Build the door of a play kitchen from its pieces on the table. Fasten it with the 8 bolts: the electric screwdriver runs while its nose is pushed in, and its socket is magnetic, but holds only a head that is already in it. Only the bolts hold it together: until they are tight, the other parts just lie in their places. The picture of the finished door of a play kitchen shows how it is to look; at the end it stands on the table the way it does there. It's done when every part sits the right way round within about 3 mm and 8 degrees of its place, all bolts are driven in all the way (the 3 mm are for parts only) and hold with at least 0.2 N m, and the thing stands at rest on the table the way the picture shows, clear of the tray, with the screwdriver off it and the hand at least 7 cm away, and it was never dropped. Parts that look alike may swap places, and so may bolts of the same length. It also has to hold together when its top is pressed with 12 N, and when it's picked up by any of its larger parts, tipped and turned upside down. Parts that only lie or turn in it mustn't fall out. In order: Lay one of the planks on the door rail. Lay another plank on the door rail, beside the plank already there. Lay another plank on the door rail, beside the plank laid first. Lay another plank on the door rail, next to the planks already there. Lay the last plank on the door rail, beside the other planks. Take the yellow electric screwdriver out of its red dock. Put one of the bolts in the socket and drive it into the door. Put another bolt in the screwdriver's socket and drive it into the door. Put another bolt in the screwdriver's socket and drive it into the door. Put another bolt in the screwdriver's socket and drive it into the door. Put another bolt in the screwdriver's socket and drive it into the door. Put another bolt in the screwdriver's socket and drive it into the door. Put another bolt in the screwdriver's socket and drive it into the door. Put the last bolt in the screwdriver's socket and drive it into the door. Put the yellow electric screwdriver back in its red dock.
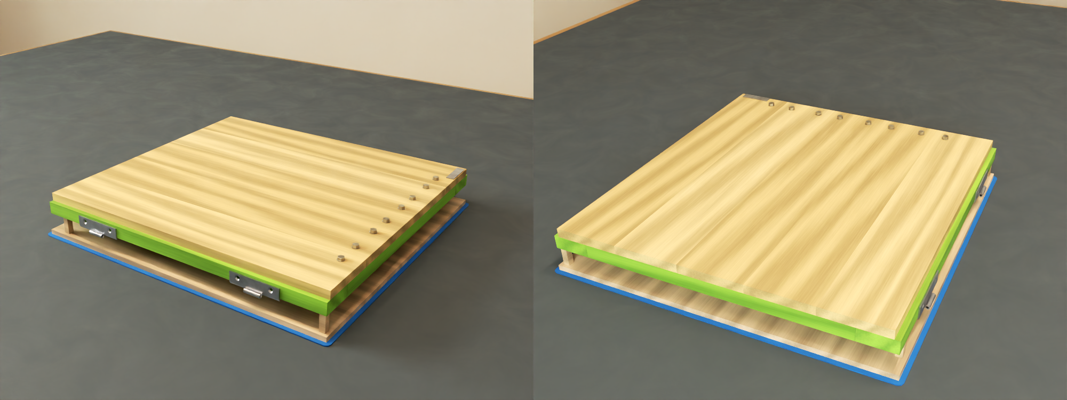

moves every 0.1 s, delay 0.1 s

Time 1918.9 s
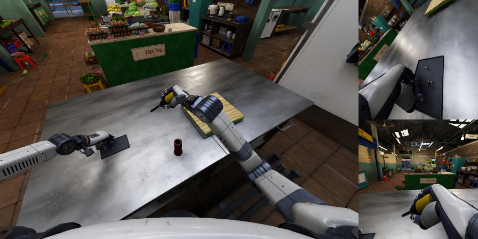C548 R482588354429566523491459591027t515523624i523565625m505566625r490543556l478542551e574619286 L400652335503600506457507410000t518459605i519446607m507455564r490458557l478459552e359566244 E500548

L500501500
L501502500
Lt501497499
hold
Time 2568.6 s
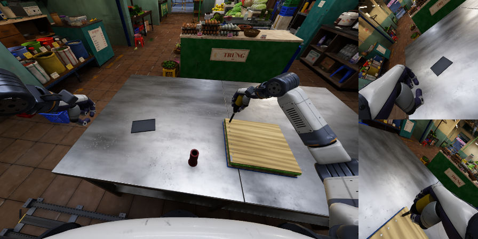C548 R574606366493600501475497597027t515524624i524565625m506567625r490543556l478542551e618593277 L416584324500600500499500400003t517466606i518440607m507456575r490460566l478460559e358553242 E500548

R499500497t502529490
R498500504
R499500502
R501500496
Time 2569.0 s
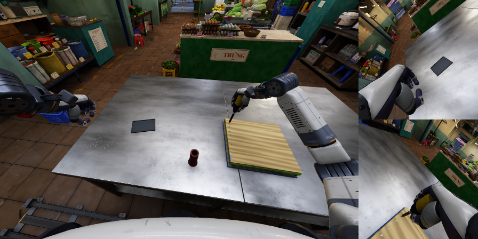C548 R573606367493600501475497597027t515524624i524565625m506567625r490543556l478542551e617593277 L416584324500600500499500400003t517466606i518440607m507456575r490460566l478460559e358553242 E500548

R500499497
R498499504
R499500502
R501500496
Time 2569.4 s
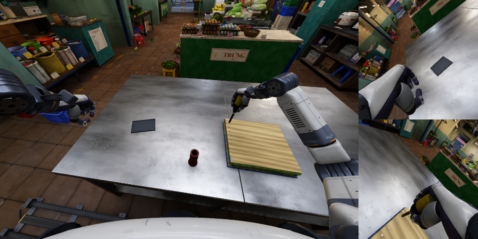C548 R573606366493600501475497597027t515524624i524565625m506567625r490543556l478542551e617594277 L416584324500600500499500400003t517466606i518440607m507456575r490460566l478460559e358553242 E500548

R500499497
R498500504
R499499502
R500499496
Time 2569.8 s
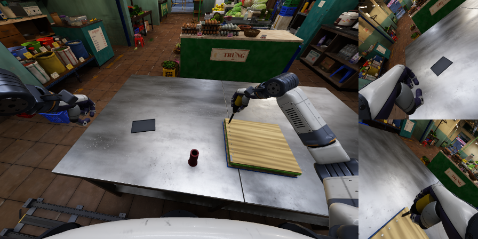C548 R573607366493600501475498597027t515524624i524565625m506567625r490543556l478542551e617594277 L416584324500600500499500400003t517466606i518440607m507456575r490460566l478460559e357553242 E500548

R500499498
R498499504
R498499502
R500500495
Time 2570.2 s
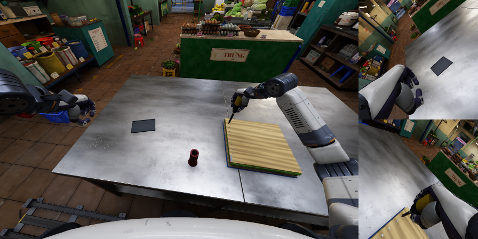C548 R572607366493600501475498597027t515524624i524565625m506567625r490543556l478542551e617594277 L416584324500600500499500400003t517466606i518440607m507456575r490460566l478460559e358553242 E500548

R500500497
R498500504
R498500502t503529490
R500500495
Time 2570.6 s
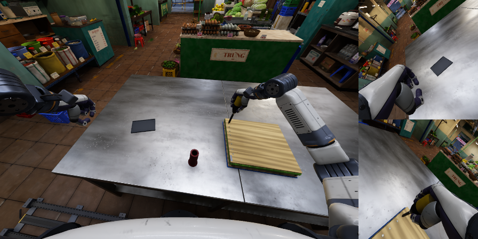C548 R572607366493600501475498597027t515524624i524565625m506567625r490543556l478542551e617594277 L416584324500600500499500400003t517466606i518440607m507456575r490460566l478460559e357553242 E500548

R502500496
R503500501
R502500503
hold
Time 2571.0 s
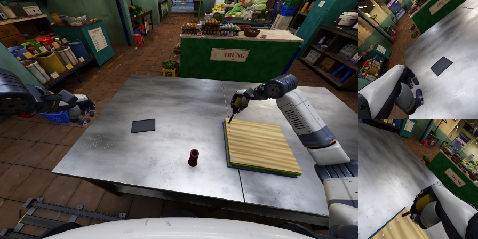C548 R573608366493600501475497597027t516524624i524565625m506567625r490543556l478542551e618594276 L416585324500600500499500400003t517466606i518440607m507456575r490460566l478460559e358553242 E500548

R500500501
hold
R500500500
R500500500500500500500
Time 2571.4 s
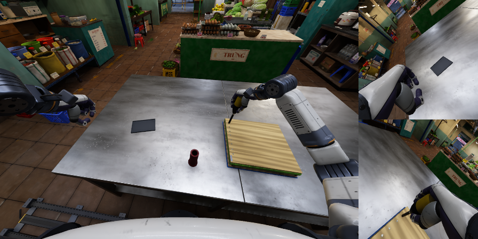C548 R573608366493600501475498597027t516524624i524565625m506567625r490543556l478542551e618594276 L416585324500600500499500400003t517466606i518440607m507456575r490460566l478460559e358553241 E500548

Rt502529490
hold
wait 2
Re497503500
hold
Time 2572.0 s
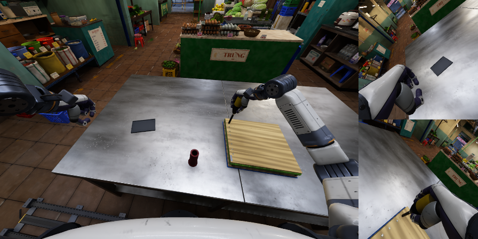C548 R573608366493600500475498597027t516524624i524565625m506567625r490543556l478542551e617595276 L416585324500600500499500400003t517466606i518440607m507456575r490460566l478460559e358553241 E500548

hold
hold
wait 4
Rt501529490
hold
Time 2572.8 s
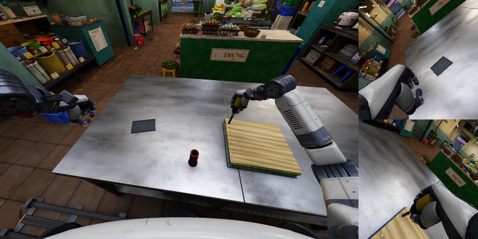C548 R573609366493600500475498597027t516524624i524565625m506567625r490543556l478542551e617595276 L416585324500600500499500400003t517466606i518440607m507456575r490460566l478460559e358553241 E500548

hold
hold
hold
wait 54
R500502500
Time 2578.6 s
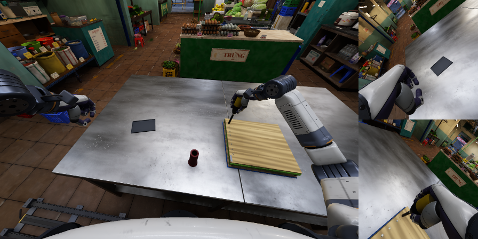C548 R573609366493600500475498597027t516524624i524565625m506567625r490543556l478542551e617595276 L416585324500600500499500400003t517466606i518440607m507456575r490460566l478460559e358553241 E500548

R500504500
R500506500
R500507500
Ri499490497
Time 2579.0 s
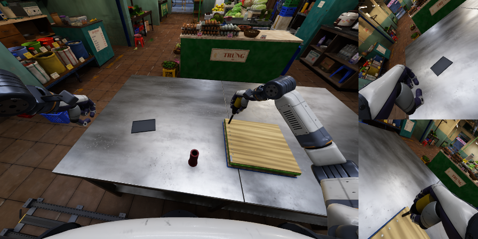C548 R573610366493600501475497597027t516524624i524565625m506567625r490543556l478542551e617596276 L416585324500600500499500400003t517466606i518440607m507456575r490460566l478460559e358553242 E500548

R500505500
R500505500
R500506500
hold
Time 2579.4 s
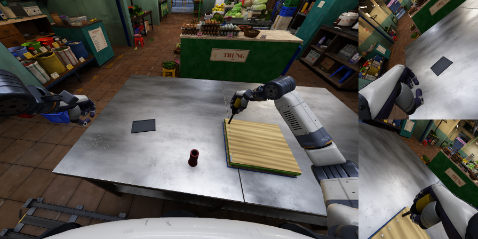C548 R573610366493600501475498597027t516524624i525565625m506567625r490543556l478542551e617596276 L416585324500600500499500400003t517466606i518440607m507456575r490460566l478460559e358553242 E500548

R500506500
R500506500
R500507500t502529490
hold
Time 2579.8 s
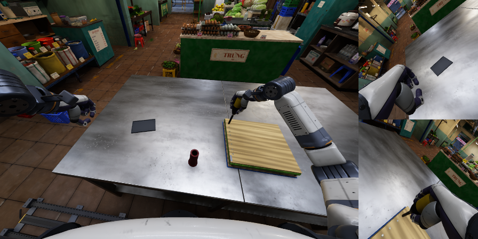C548 R573610366493600501475497597027t516524624i525565625m506567625r490543556l478542551e617596276 L416585324500600500499500400003t517466606i518440607m507456575r490460566l478460559e358553242 E500548

hold
hold
hold
R500507500
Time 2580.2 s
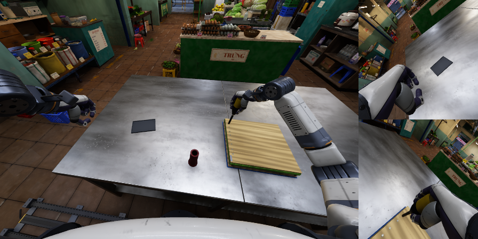C548 R573610366493600501475497597027t516524624i525565625m506567625r490543556l478542551e617596276 L416585324500600500499500400003t517466606i518440607m507456575r490460566l478460559e358553242 E500548

hold
hold
hold
hold
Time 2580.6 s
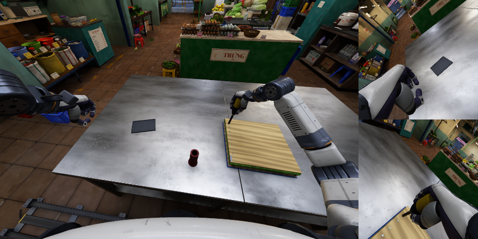C548 R573610366493600501475497597027t516524624i525565625m506567625r490543556l478542551e617596275 L416585324500600500499500400003t517466606i518440607m507456575r490460566l478460559e358553242 E500548

hold
R500507500
hold
hold
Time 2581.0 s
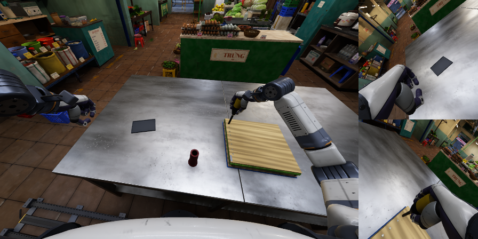C548 R573611366493600501475497597027t516524624i525565625m506567625r490543556l478542551e617596275 L416585324500600500499500400003t517466606i518440607m507456575r490460566l478460559e358553242 E500548

hold
hold
Rt503529490
R500507501
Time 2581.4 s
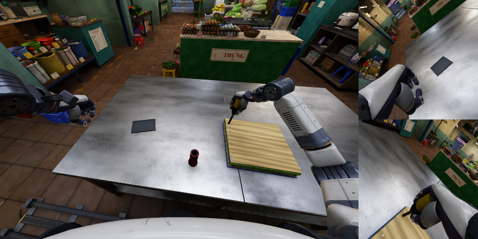C548 R573611366493600501475497597027t516524624i525565625m506567625r490543556l478542551e617596275 L416585324500600500499500400003t517466606i518440607m507456575r490460566l478460559e358553242 E500548

hold
hold
hold
R499506500
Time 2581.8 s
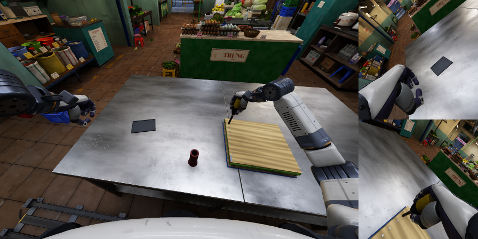C548 R573611366493600501475498597027t516524624i525565625m506567625r490543556l478542551e617596275 L416585324500600500499500400003t517466606i518440607m507456575r490460566l478460559e358553242 E500548

Rm499487495
R500507500
R500507500
hold
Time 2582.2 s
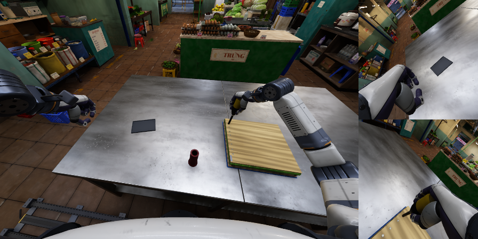C548 R573611366493600501475497597027t516524624i525565625m505567625r490543556l478542551e617596275 L416585324500600500499500400003t517466606i518440607m507456575r490460566l478460559e358553242 E500548

Ri498490497
Rt502529490
hold
R500507500
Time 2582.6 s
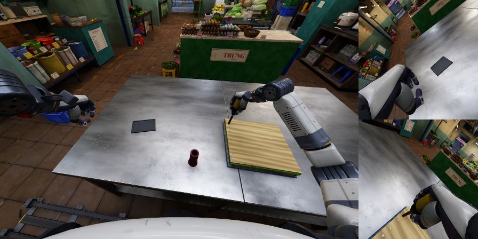C548 R573611366493600501475497597027t516524624i525565625m505567625r490543556l478542551e617596275 L416585324500600500499500400003t517466606i518440607m507456575r490460566l478460559e358553242 E500548

hold
hold
hold
hold
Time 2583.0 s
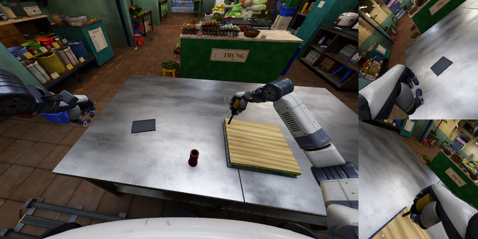C548 R573611366493600501475497597027t516524624i525565625m505567625r490543556l478542551e617597275 L416585324500600500499500400003t517466606i518440607m507456575r490460566l478460559e358553242 E500548

Rt501529490
Rt508530490i498492498m500486495
hold
hold
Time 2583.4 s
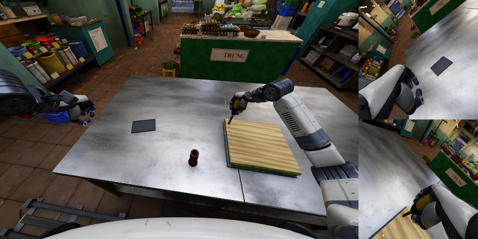C548 R573611366493600501474497597027t515524624i525564625m506567625r490543556l478542551e617596275 L416585324500600500499500400003t517466606i518440607m507456575r490460566l478460559e358553242 E500548

Ri498490497
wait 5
R500505501
R500503501
R500501500
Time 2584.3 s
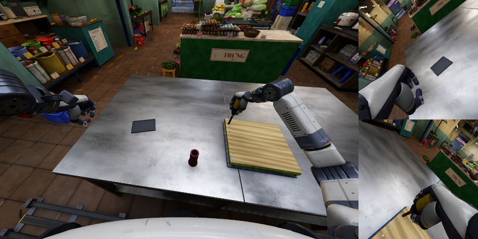C548 R573611366493600501475497597027t515524624i525564625m506567625r490543556l478542551e617596275 L416585324500600500499500400003t517466606i518440607m507456575r490460566l478460559e358553242 E500548

R499499500
R500497500t505530490i497489497
R500494500
R500487500
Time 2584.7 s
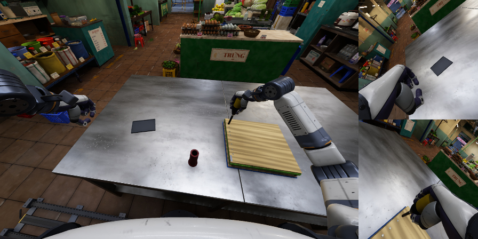C548 R573610366494600500475498597027t516524624i524565626m506567625r490543556l478542551e617596275 L416585324500600500499500400003t517466606i518440607m507456575r490460566l478460559e358553241 E500548

R499481500i498488496
R499483500t503530490
Rt502530490
R500498500
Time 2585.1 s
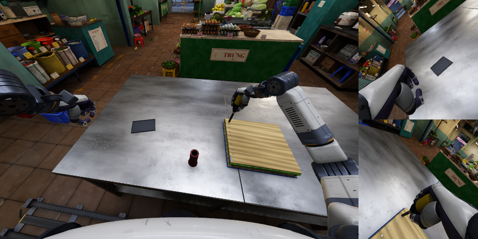C548 R573605366493600501475498597027t518524624i524565626m506567625r490543556l478542551e617594278 L416585324500600500499500400003t517466606i518440607m507456575r490460566l478460559e358553242 E500548

Rt501529490
hold
hold
R500499500
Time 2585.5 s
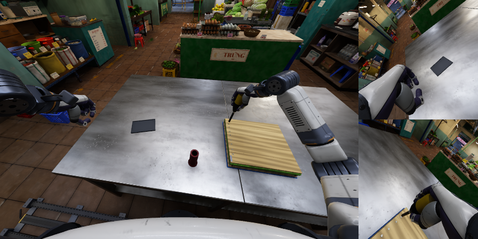C548 R573605366493600501475498597027t517524624i524565626m506567625r490543556l478542551e617594277 L416585324500600500499500400003t517466606i518440607m507456575r490460566l478460559e358553241 E500548

Rt501529490
hold
hold
Rt501529490
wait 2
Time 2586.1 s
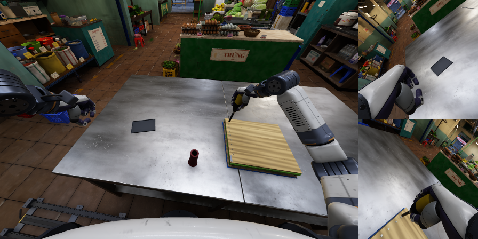C548 R573605366493600501475498597027t517524624i524565626m506567625r490543556l478542551e617594277 L416585324500600500499500400003t517466606i518440607m507456575r490460566l478460559e358553241 E500548

Rt501529490
hold
hold
Rt500529490
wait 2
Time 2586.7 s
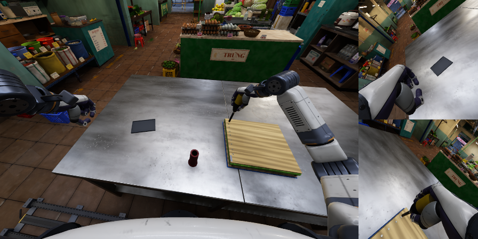C548 R573605366493600501475498597027t516524624i524565626m506567625r490543556l478542551e617594277 L416585324500600500499500400003t517466606i518440607m507456575r490460566l478460559e358553241 E500548

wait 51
Rt500529490
hold
hold
Rt501529490
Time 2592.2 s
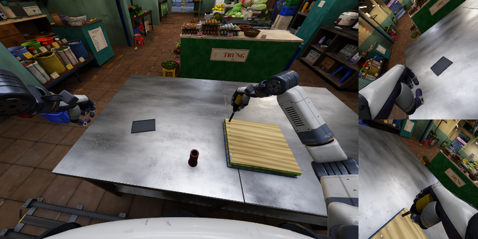C548 R573605366493600501475498597027t515524624i524565625m506567626r490543556l478542551e617594277 L416585324500600500499500400003t517466606i518440607m507456575r490460566l478460559e358553241 E500548

hold
hold
hold
hold
hold
hold
hold
Rt502529490
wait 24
R500497500
R500487500t503529490
R500474500
R495463495500498500500
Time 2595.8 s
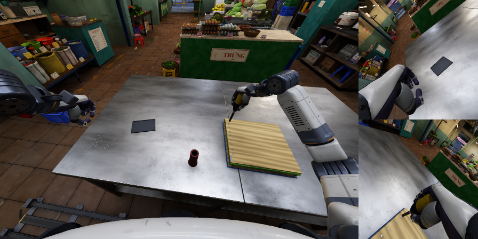C548 R573602366493600501475498597027t516524624i524565625m506567626r490543556l478542551e616592279 L416585324500600500499500400003t517466606i518440607m507456575r490460566l478460559e358553241 E500548

R488459489500495500500t502529490
R478468479500491500500
R470482471500487500500
R465493466500485500500
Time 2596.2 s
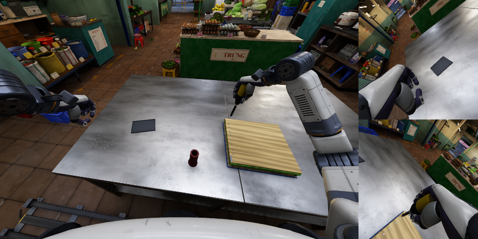C548 R566588360493600500466498594027t516524624i524565625m506567626r490543556l478542551e616588282 L416585324500600500499500400003t517466606i518440607m507456575r490460566l478460559e358553241 E500548

R464496465500485500500
R463498465499485500500
R464500466499485500500
R464500466500485500500
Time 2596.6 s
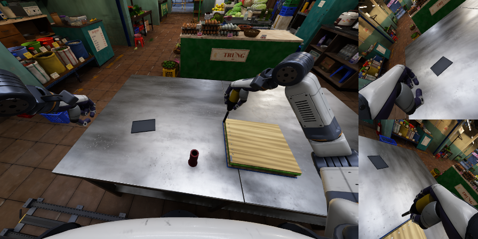C548 R552587346494600499446498584027t516524624i524565626m506567626r490543556l478542551e615590283 L416585324500600500499500400003t517466606i518440607m507456575r490460566l478460559e358553241 E500548

R464499465500485500500
R464498465499485500500e487508510
R464498466499485500500
R464499466500485500500t501529490
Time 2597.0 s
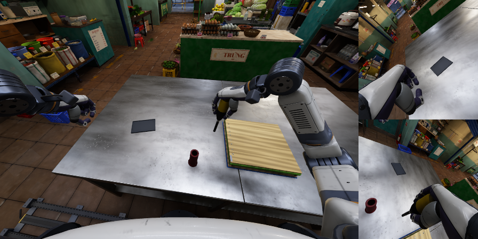C548 R537587331495600497429498571027t516524624i524565625m506567626r490543556l478542551e610593286 L416585324500600500499500400003t517466606i518440607m507456575r490460566l478460559e358553241 E500548

R464499466500485500500
R466500466499486501500m500486494
R468501468499487501500
R475505475500489500500
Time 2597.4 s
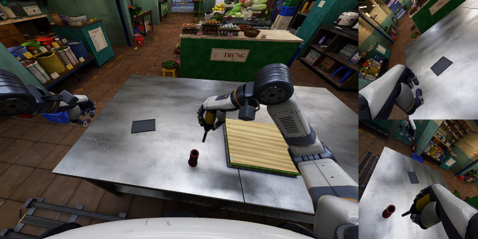C548 R524587318495600497417498556027t516524624i524565625m506567625r490543556l478542551e604595291 L416585324500600500499500400003t517466606i518440607m507456575r490460566l478460559e358553241 E500548

R483509483500493500500m499486494
R492507492500497500500
R498502497
hold
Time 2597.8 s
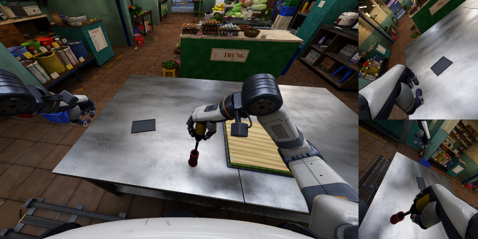C548 R516590310496600496412498547027t516524624i524565625m505567625r490543556l478542551e600597293 L416585324500600500499500400003t517466606i518440607m507456575r490460566l478460559e358553241 E500548

R500499500
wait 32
Rt501529490
hold
hold
hold
hold
hold
hold
hold
hold
hold
hold
hold
hold
hold
hold
hold
hold
hold
hold
hold
hold
hold
hold
hold
hold
hold
hold
hold
Ri498487496
hold
hold
hold
hold
hold
hold
hold
R500501500
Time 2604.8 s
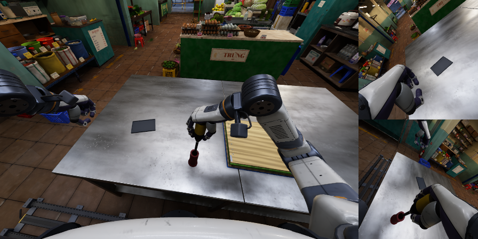C548 R516590310496600496412498547027t515524624i524565625m505567625r490543556l478542551e600597292 L416585324500600500499500400003t517466606i518440607m507456575r490460566l478460559e358553241 E500548

R500505500
R499508500499499500500
R499508500
R499510500
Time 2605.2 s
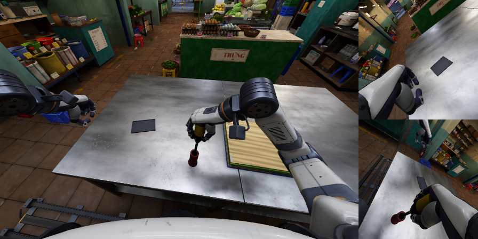C548 R516593311496600495411498546027t515524624i524565625m505567625r490543556l478542551e600599291 L416585324500600500499500400003t517466606i518440607m507456575r490460566l478460559e358553241 E500548

R499512500
R500514500
R500516500
R500518500
